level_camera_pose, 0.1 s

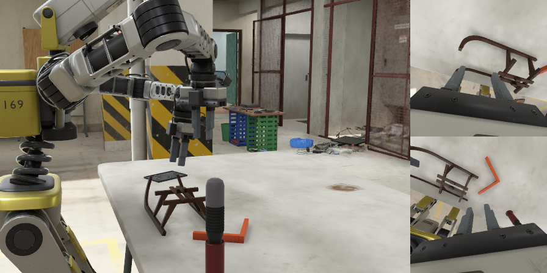R -5 175 1107, 0 100 0, 85 0 -52, 26. L -88 295 1347, -15 98 -10, 44 -2 -90, 59. Base. Camera 447, 0 16 99, 100 0 0
R499544527500600500585500448026 L478574587485598490544498410059 B500500500

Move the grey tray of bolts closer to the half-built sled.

R499544527500600500586500448026 L476575599487599491547498412070
